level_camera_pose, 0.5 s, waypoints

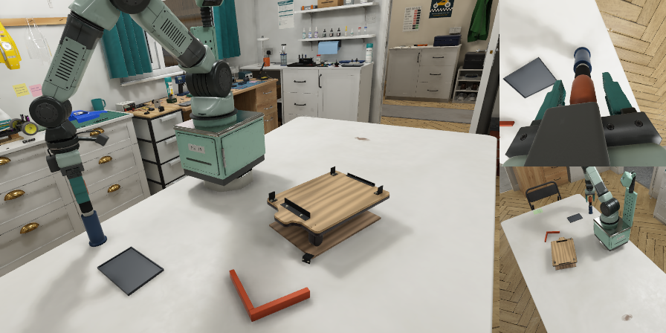R -477 356 702, 0 100 0, -55 0 84, 62. Camera 517, -3 41 91, 100 8 0
R381589426500600500445500584062

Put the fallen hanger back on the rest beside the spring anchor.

R384572425499600499438500579032
